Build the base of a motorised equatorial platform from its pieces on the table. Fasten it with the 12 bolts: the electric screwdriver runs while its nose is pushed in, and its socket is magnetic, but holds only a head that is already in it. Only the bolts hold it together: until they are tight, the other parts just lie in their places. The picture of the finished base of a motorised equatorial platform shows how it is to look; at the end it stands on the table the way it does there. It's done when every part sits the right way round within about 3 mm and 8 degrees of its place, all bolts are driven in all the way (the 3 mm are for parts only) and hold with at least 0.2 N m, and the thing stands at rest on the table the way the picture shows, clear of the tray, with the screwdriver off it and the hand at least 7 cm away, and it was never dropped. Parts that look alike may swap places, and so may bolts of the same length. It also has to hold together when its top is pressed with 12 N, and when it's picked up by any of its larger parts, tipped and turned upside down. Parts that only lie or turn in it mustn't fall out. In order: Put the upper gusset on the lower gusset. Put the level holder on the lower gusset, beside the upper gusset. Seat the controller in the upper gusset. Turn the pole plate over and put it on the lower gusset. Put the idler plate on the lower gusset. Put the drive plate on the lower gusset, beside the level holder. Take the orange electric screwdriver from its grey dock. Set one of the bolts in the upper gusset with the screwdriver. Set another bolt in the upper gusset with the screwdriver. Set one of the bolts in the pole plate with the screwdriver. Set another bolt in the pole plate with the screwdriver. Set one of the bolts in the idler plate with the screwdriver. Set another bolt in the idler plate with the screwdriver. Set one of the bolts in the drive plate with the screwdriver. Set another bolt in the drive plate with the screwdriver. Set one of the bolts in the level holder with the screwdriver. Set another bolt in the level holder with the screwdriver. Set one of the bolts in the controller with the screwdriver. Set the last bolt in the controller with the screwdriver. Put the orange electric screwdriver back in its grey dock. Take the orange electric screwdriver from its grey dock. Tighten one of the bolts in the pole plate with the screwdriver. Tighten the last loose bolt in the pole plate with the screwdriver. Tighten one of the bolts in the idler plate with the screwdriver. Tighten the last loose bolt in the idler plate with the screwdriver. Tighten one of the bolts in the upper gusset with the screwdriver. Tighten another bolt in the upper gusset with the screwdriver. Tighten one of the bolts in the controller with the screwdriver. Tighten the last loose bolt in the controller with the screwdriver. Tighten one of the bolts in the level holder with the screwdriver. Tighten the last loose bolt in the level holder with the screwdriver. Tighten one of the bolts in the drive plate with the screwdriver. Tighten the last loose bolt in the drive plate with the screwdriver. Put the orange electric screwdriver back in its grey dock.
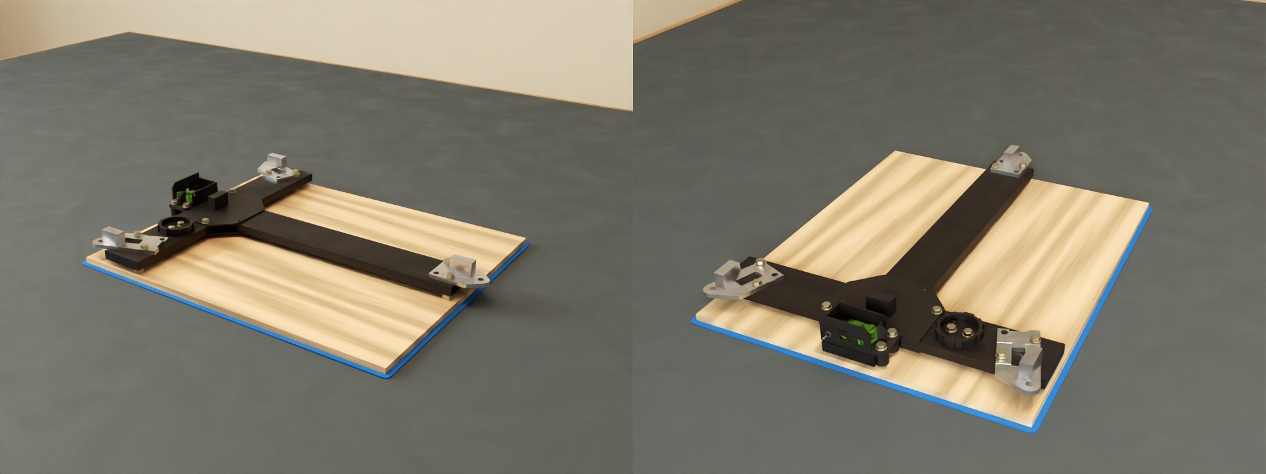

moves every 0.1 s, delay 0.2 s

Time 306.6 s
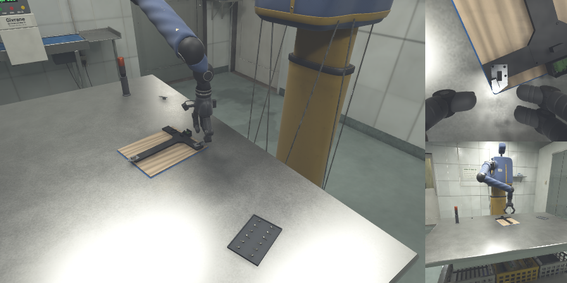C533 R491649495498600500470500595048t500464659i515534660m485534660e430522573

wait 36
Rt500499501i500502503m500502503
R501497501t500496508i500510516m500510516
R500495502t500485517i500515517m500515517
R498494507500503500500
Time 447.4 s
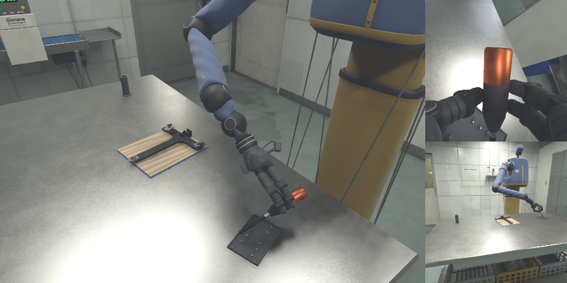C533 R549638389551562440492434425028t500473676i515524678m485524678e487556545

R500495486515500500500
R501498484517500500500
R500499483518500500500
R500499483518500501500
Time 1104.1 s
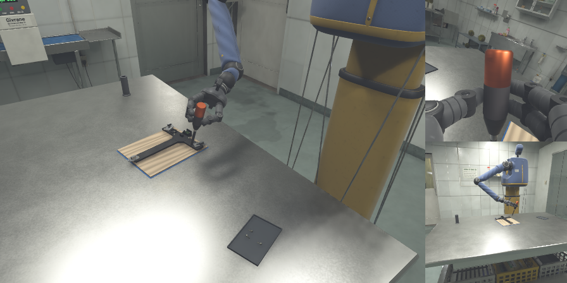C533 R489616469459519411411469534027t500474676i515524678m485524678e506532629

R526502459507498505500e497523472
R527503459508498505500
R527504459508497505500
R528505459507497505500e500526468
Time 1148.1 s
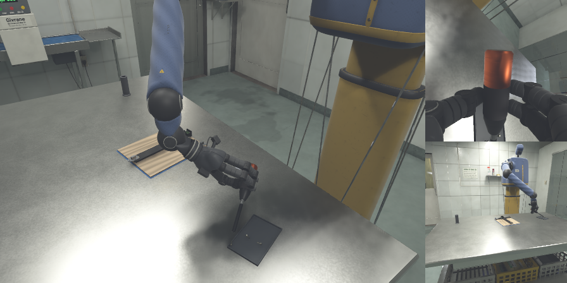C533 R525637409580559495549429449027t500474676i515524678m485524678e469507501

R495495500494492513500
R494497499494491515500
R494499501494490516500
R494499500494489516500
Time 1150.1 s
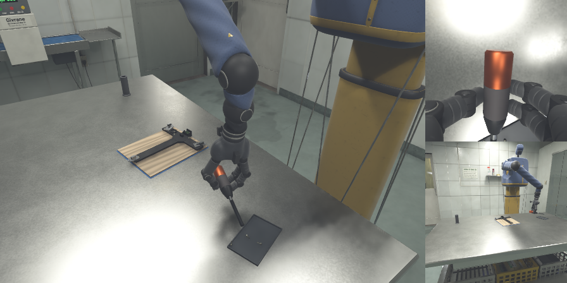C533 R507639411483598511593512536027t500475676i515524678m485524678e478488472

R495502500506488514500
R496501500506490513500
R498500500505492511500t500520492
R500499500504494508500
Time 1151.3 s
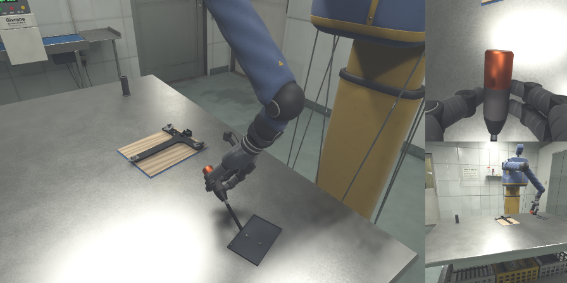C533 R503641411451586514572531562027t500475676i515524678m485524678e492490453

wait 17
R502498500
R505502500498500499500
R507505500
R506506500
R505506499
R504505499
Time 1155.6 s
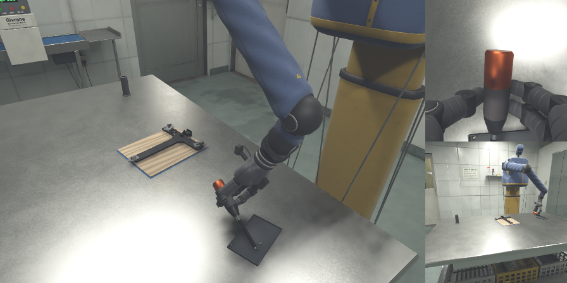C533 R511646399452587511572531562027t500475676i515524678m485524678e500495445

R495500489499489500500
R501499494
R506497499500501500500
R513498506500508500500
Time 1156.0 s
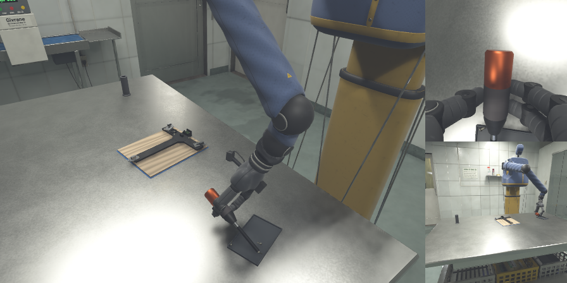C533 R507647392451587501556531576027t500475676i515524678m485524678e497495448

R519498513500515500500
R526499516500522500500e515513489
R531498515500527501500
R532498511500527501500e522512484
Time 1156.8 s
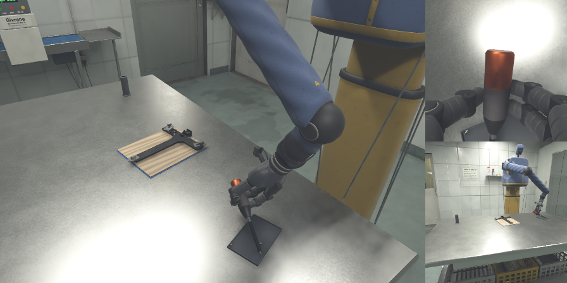C533 R525647401458587527588532534027t500475676i515524678m485524678e509502439

R526498494500523500500e519501485
R516496492500517500500e515497487
R509497493500510499500e512496490
R503498494500506499500e510494491
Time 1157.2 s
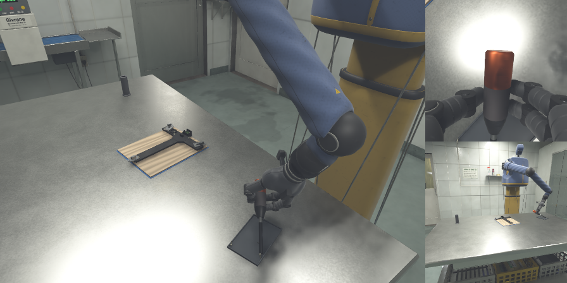C533 R537646399471587540595532500027t500475676i515524678m485524678e517503433

R500499494
R499499495
R498498497500500500500
R499499499
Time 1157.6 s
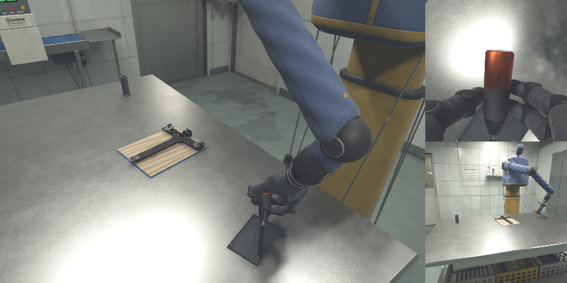C533 R538647396475587542595531493027t500475676i515524678m485524678e520501431

hold
hold
hold
hold
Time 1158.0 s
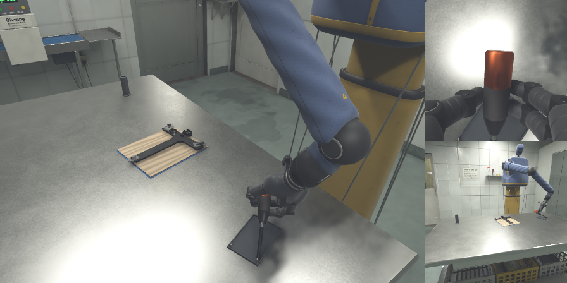C533 R537647396475587542595531493027t500475676i515524678m485524677e520501431

hold
R501498500
R500498499
R500498498
R501498500
R501497501
hold
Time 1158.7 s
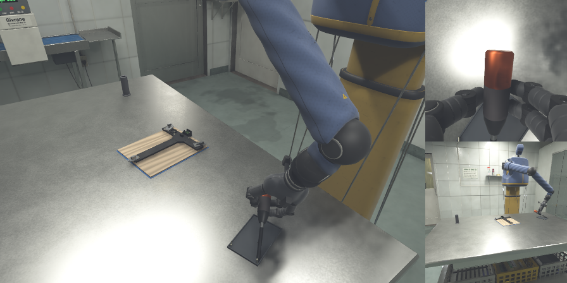C533 R537647395475587542595531493027t500475676i515524678m485524677e520501431

R501498500
hold
hold
hold
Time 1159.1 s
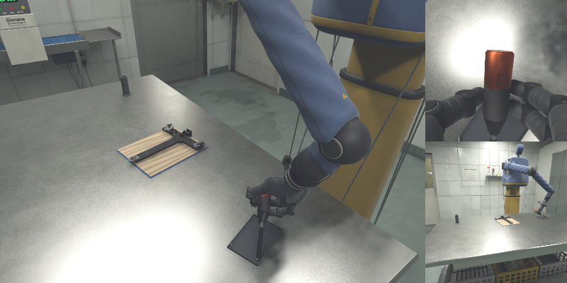C533 R537646395475587542595531493027t500475676i515524678m485524677e520501431

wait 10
R503498500500503500500
R507498498501506500500
R508498497500507498500
R504497498498506494500
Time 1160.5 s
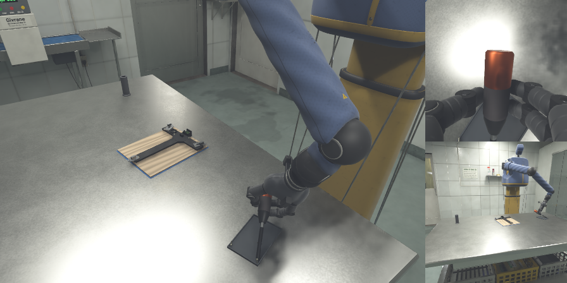C533 R538646395476587543594531490027t500475676i515524678m485524677e520501431

R499497500497506490500
R497498501496507487500
R497498501496507485500
R498497501495507484500
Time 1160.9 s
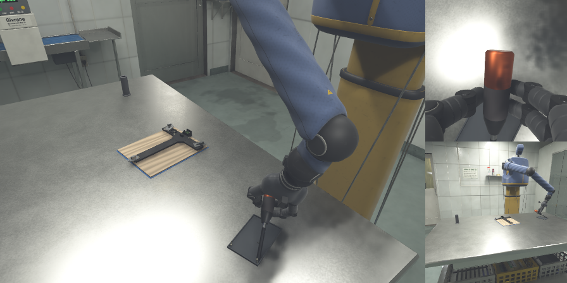C533 R540646394489590543596521480027t500475676i515524678m485524677e516502435

R499497501495508484500
R499498501495508484500
R498498501495507484500
R498498501495507484500
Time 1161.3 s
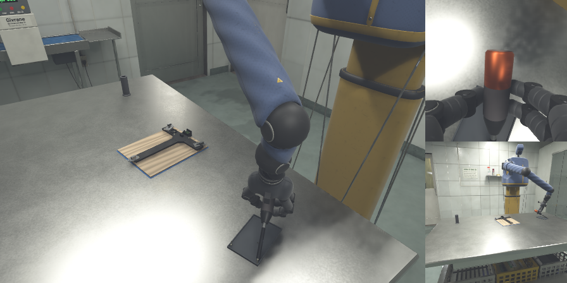C533 R539646394518592535594494468027t500475676i515524678m485524677e499505451

R499499500495508484500m500485495
R499499501495508484500
R499499501495508484500
R499500501495508484500
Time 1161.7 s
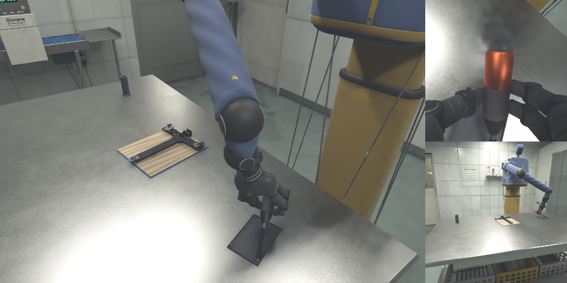C533 R539646394539588527588473460027t500475676i515524678m485524677e492509461

R499500501495508485500
R499500501495508485500
R499499501495508484500
R499500501495508484500e498519519
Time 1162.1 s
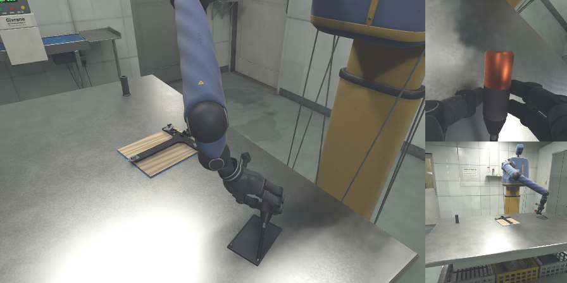C533 R539646394561578515574451453027t500475676i515524678m485524677e486517473

R500500501495508485500
R499500501495508485500t500520492
R500500502496507486500
R500500501496506488500
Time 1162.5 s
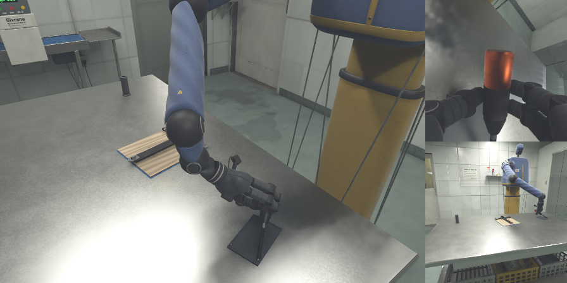C533 R539646395580560500552431450027t500475676i515524678m485524677e484527485

R501499501498503494500
R502498500500499502500
R503497499502496508500
R503497499504494512500
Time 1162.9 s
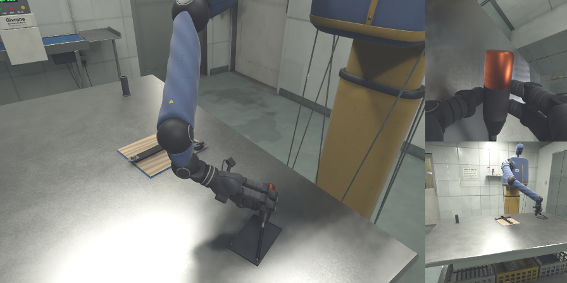C533 R538646395586552495542424450027t500475676i515524678m485524677e485532489

R502496498504494514500
R502497499504494514500
R501497500504494513500
R502497499504494511500
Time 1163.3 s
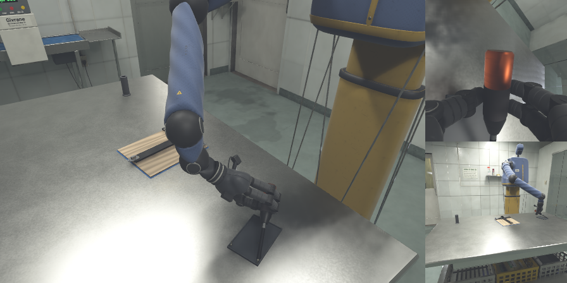C533 R539646395575566504559436451027t500475676i515524678m485524677e484526484

R502496499502496507500
R501496500501498503500
R500494502
R500492504
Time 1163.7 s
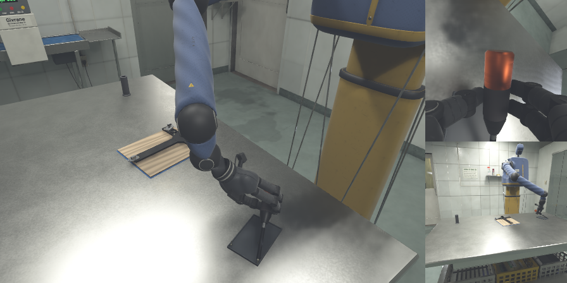C533 R539646395565575512570446452027t500475676i515524678m485524677e485519478

R498492507
R496493510
R496495510
R498497507
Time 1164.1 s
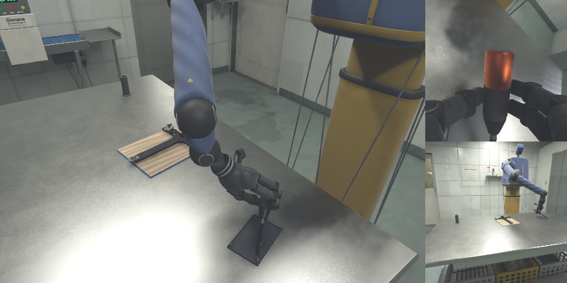C533 R538644397565575512570447453027t500475676i515524678m485524677e483518480

R499498504
hold
hold
hold
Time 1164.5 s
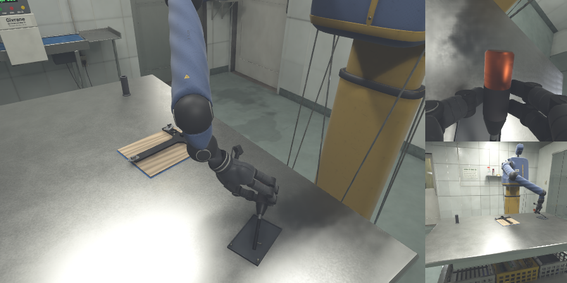C533 R536643400565575512570447453027t500475676i515524678m485524677e481518483

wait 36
R501495501
R501492501
R501490501499500502500
R501489503499500503500
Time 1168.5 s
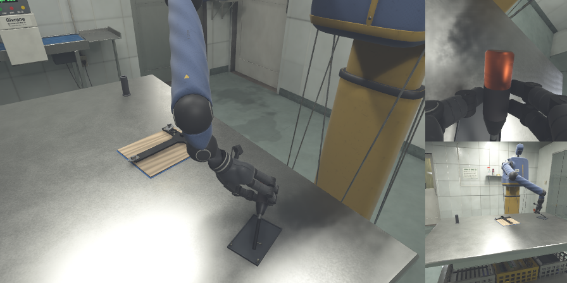C533 R536642400565575512570447453027t500475676i515524678m485524677e480517484

R501490506498499505500i500484494
R501493508497498508500e491488509
R500499510496498511500
R499504511495498513500i500485495
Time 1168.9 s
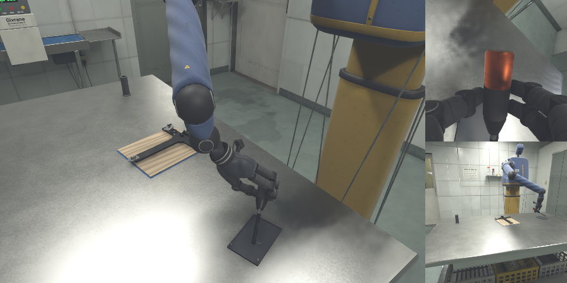C533 R536639401562578511573449454027t500475676i515524678m485524677e478515487

R498508514495498514500
R497509514494498515500
R498509514495498515500
R498509514495497515500
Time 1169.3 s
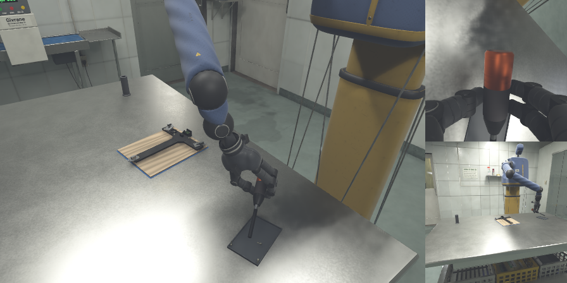C533 R535642407543590507584462460026t500475676i515523677m485524677e473510494

R498509514495497515500e497495503
R498509514495497515500
R498509513496497515500
R499510513497498514500
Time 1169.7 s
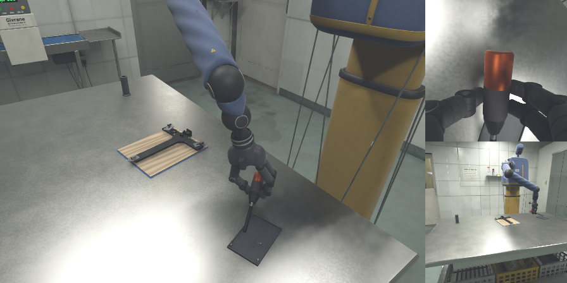C533 R533647413525597502591477465026t500475676i515523677m485524677e472509496

R499511510497498512500
R498513508497498509500
R499511505498499506500
R500509504499499504500
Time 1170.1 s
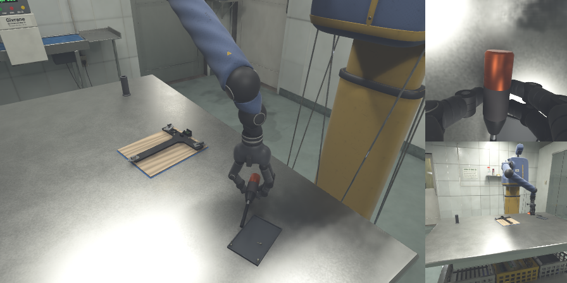C533 R531652418505600497595495470026t500475676i515523677m485524677e472510496

R501506501
R502503500
hold
hold
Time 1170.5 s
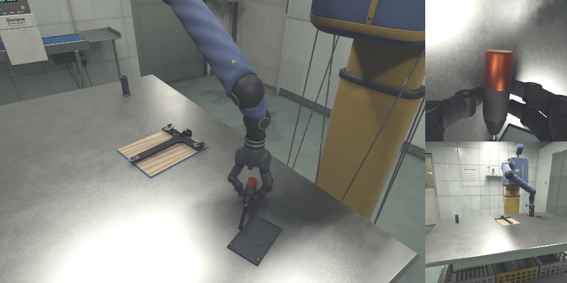C533 R530658419499600495596500471026t500475676i515523677m485524677e473513495

hold
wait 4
R501500500
R501501500
R502501500e501500497
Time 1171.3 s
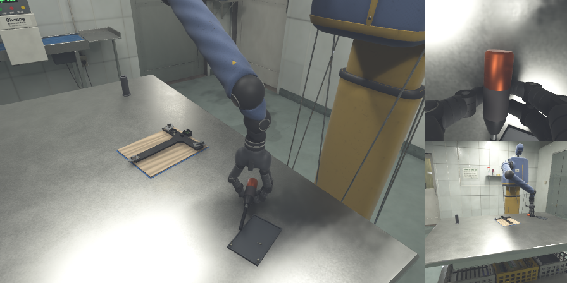C533 R530658419499600495596500471026t500475676i515523677m485524677e473513495

R501500499
R501500499
R501500500
R501498500
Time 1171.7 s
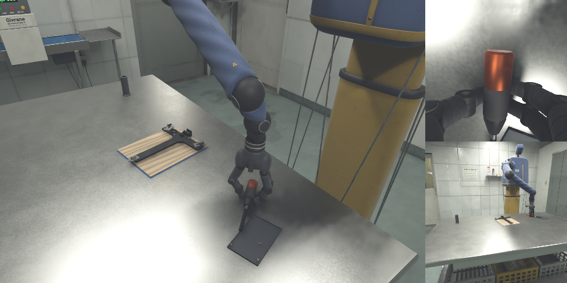C533 R530659419498600495596500471026t500475676i515523677m485524677e474513494

R501497500
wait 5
R501499500t500515494i500489496m500489496
Rt500505498i500496499m500496499
R502498500t500499500i500501500m500501500
Rt500498500i500502500m500502500
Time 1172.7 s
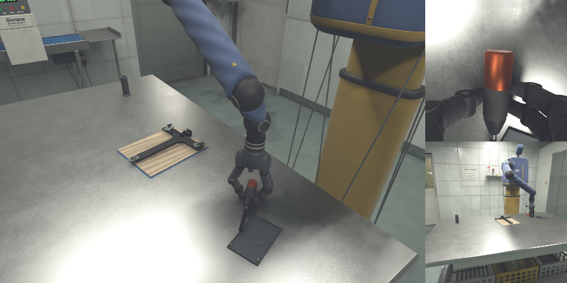C533 R530659419499600495596500471027t500475676i515523677m485524677e474513495

Rt500498500i500503500m500503500
R501498500t500497500i500504500m500504500
Rt500496500i500506500m500505500
Rt500496500
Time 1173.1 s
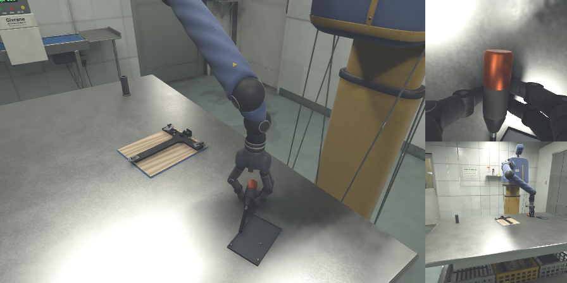C533 R530659419499600495596500471033t500471677i515526678m485527678e474513495

Rt500498500i500503500m500502500
hold
hold
hold
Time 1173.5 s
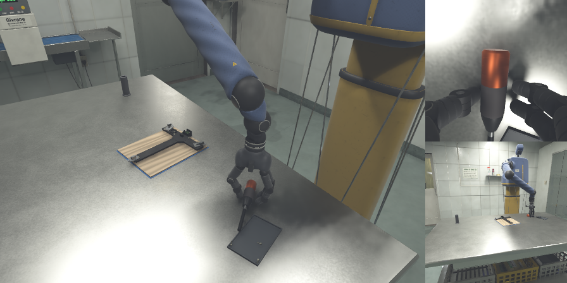C533 R530659419499600495596500471042t500467677i515532678m485531678e474513495

hold
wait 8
R501499500501500500500
R501499499502500500500
R501499497503501499500
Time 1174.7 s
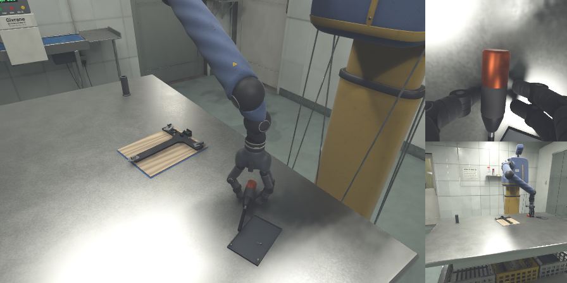C533 R530659419499600495596500471042t500467677i515532678m485531678e474513495

R501499497504501499500
R501499497504500499500
hold
hold
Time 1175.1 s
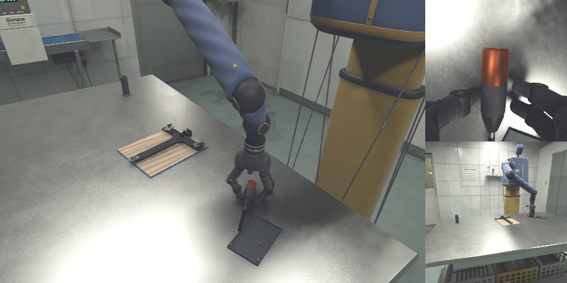C533 R530659418500600499596500470042t500467677i515532678m485531678e475513492

hold
hold
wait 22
R499499500
R498499500t500505500i500496500m500495500
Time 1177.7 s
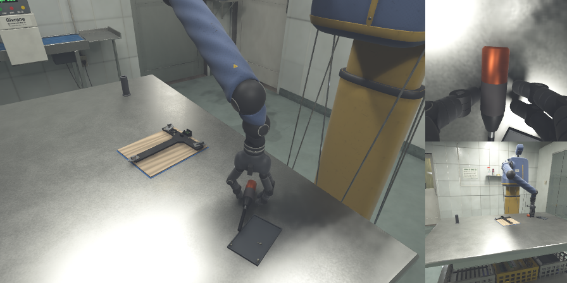C533 R530659418500600501596500471042t500467677i515532678m485531678e475513490

hold
Rt500505500i500496500
Rt500505500i500496500m500495500
R501499500t500500499i500496500m500495500
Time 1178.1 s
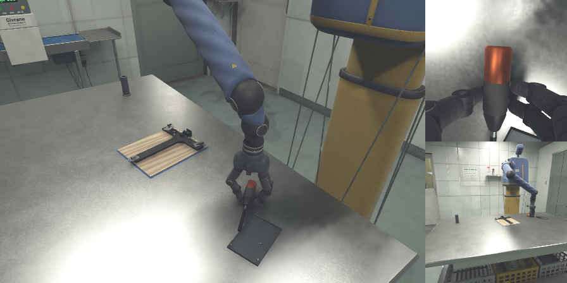C533 R529659418500600501596500471034t500471677i515528678m485527678e475513491

Ri500496501m500501500
Rt500507498i500497499m500496499
Rt500516496i500492498m500490497
Rt500523493i500486495m500484495
Rt500522492i500484494m500483494
Rm500482494
R502498500
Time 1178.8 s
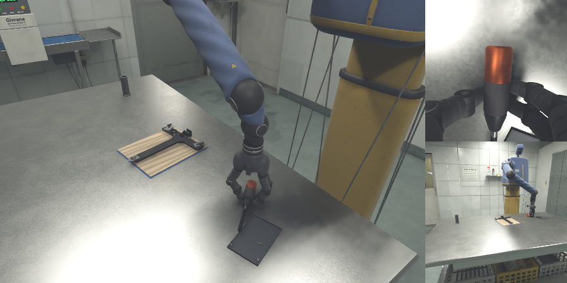C533 R529659418500600501596500471029t500474676i515526678m485526678e475513491

hold
hold
hold
hold
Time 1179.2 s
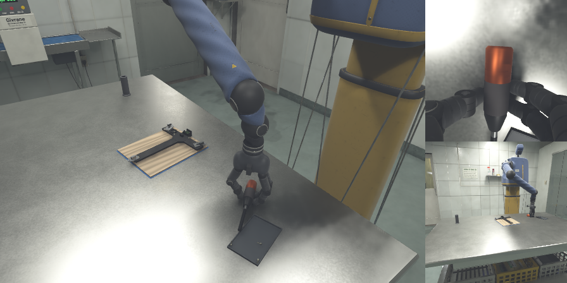C533 R529659418500600501596500471029t500474676i515526678m485526678e475513491

hold
hold
hold
hold
hold
hold
hold
hold
hold
hold
hold
hold
Ri500484494
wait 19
Rt500520493
hold
hold
hold
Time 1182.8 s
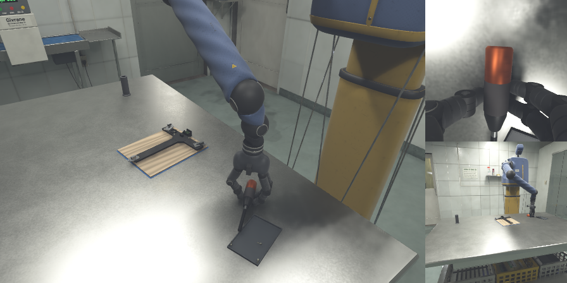C533 R529659418500600501596500471029t500474676i515526677m485526678e475513491

Rt500521492i500484495
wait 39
Rm500482494
hold
hold
R501495500
R501491499
R502487497502500501500
R504482495504500502500
